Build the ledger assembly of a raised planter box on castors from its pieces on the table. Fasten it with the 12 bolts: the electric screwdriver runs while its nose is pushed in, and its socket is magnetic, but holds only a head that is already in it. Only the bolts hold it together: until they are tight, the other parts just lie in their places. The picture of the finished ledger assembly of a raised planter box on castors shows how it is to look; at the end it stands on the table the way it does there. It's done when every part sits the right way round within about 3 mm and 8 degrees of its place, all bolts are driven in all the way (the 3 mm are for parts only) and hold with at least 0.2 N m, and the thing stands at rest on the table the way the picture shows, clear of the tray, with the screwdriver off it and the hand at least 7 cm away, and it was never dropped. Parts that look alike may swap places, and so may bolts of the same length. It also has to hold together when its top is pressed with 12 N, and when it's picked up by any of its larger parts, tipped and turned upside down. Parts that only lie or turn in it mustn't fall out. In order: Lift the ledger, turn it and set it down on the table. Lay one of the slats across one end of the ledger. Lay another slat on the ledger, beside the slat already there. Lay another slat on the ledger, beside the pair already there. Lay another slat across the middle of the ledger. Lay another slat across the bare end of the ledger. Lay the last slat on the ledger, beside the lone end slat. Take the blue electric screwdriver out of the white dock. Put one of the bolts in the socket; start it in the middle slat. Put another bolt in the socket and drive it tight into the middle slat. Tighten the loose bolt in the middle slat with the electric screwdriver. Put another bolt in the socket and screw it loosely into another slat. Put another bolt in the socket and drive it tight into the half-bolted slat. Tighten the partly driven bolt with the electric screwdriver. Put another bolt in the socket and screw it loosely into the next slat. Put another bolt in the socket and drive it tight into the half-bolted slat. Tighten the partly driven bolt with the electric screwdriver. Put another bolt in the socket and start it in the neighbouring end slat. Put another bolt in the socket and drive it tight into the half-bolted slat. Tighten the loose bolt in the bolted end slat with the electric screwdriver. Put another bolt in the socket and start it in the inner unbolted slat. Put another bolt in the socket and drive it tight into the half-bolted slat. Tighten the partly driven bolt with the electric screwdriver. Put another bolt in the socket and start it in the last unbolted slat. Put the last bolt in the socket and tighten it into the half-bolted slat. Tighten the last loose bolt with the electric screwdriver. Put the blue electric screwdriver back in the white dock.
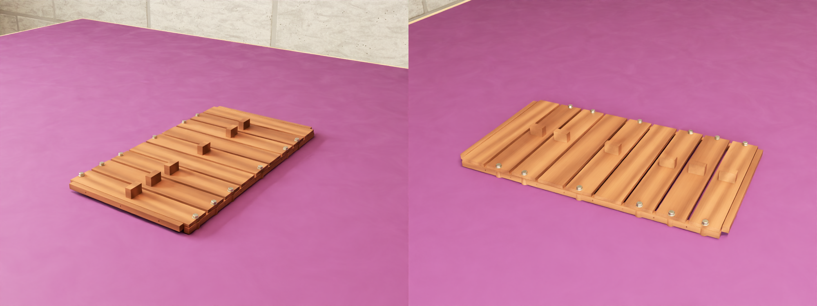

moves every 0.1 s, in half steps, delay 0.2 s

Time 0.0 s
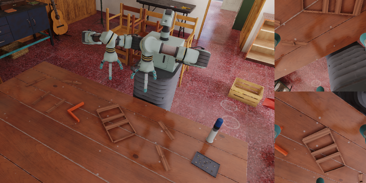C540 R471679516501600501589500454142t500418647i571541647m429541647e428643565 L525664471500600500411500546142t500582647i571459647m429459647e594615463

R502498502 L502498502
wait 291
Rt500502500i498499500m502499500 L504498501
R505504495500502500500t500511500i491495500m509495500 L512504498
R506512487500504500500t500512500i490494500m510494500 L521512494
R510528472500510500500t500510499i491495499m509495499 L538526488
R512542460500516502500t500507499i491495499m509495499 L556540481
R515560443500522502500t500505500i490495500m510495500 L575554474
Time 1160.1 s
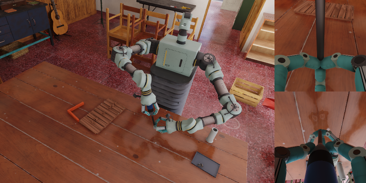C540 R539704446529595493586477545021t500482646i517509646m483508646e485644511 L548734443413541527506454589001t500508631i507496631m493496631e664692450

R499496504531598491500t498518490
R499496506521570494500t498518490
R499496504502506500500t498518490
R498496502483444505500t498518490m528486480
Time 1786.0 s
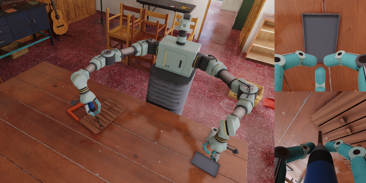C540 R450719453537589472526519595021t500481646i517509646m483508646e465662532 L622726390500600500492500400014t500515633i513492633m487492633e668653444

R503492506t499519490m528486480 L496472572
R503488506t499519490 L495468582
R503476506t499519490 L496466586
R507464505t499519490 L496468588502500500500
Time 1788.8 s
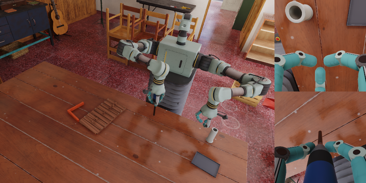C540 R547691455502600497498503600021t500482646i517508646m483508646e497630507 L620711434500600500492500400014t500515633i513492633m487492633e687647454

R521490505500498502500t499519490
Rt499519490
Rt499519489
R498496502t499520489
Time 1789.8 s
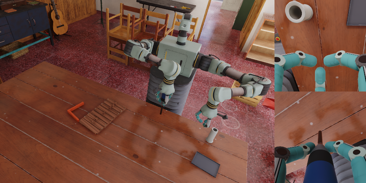C540 R557689455499600500496500600021t500481646i517508646m483508646e506627503 L620710434500600500492500400014t500515633i513492633m487492633e687646454

Rt499519489 B498544556
Rt499519489 B498545558
Rt499520489 B498539549
Rt499519490 L491494506 B498525531
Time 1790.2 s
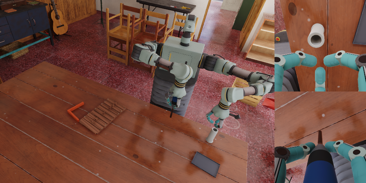C540 R577689447499600499485500599021t500481646i517508646m483508646e523627490 L643710433501600500502500400014t500515633i513492633m487492633e709647460

Rt499519490 B500512517
Rt499519490 B502513519
R487496504t499519489 B505525534
Rt499519489 B506539551
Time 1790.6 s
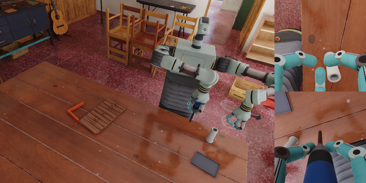C540 R602689441498600500475500597021t500482646i517508646m483508646e540627478 L668711433499600500513500401014t500515633i513492633m487492633e728646466

Rt499519490 B507545558
Rt499519490 B506544555
Rt499519490 B505533541
Rt499519489 B502517521
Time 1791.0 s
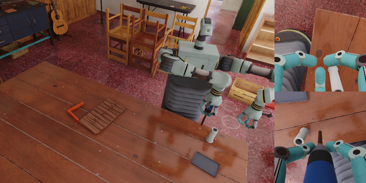C540 R626689435499600500464500593021t500482646i517508646m483508646e563627464 L692711435500600500524500403014t500515633i513492633m487492633e751647476

Rt499520489
Rt499520490
Rt499519490
Rt499519489
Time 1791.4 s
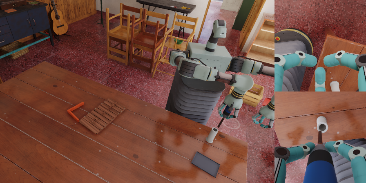C540 R644689433498600499457500590021t500482646i517508646m483508646e576627457 L711711438499600500531500405014t500515633i513492633m487492633e764646481

Rt499520489
Rt499520489
Rt499519489
Rt499519489
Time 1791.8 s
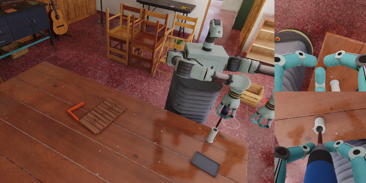C540 R643689433499600499457500590021t500482646i517508646m483508646e578627457 L710711437500600500531500405014t500515633i513492633m487492633e764647482

Rt499520489
Rt499519490
Rt499519490
Rt499519489
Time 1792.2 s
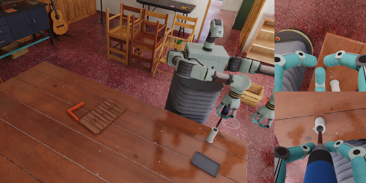C540 R643689433499600499457500590021t500482646i517508646m483508646e577627457 L709710438500600500531500405014t500515633i513492633m487492633e764646482

Rt499519489
Rt499519490m528486480 L496496503
Rt499519490
Rt499519490
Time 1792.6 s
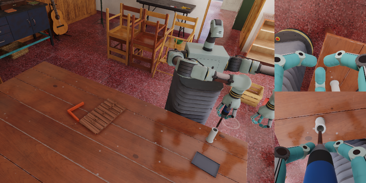C540 R644689433499600499457500590021t500482646i517508646m483508646e578627457 L710711438500600500531500405014t500515633i513492633m487492633e764647482

Rt499519489
Rt499519489
Rt499519490
Rt499519490
Rt499519490
Rt499519489
